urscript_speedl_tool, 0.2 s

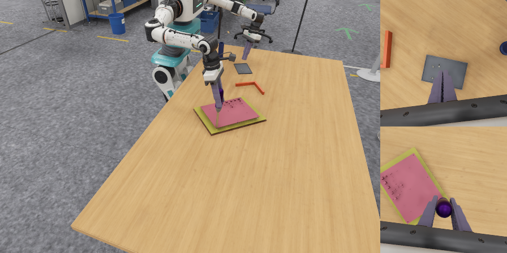R 134 613 895, 25 96 -9, -34 0 -94, 32. L 366 703 1552, -21 97 -13, -42 3 91, 2. Base. Camera 783, 0 64 76, 100 0 0

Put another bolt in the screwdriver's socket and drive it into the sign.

speedl(in_tool([0.000, 0.000, 0.000, 0.00, 0.00, 0.00]), a=5) # right
rq_move(255) # right
speedl(in_tool([0.002, -0.016, -0.008, 0.06, 0.21, -0.68]), a=5) # left
rq_move(249) # left
set_base([0.000, 0.000, 0.00])
